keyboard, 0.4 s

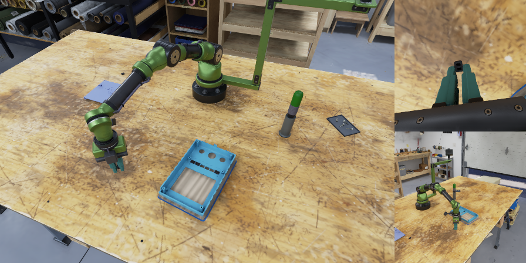R -281 664 483, 0 100 0, 95 0 30, 12. Camera 1481, -1 72 70, 100 2 0

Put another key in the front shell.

> d66 r8 w3 e29 x4
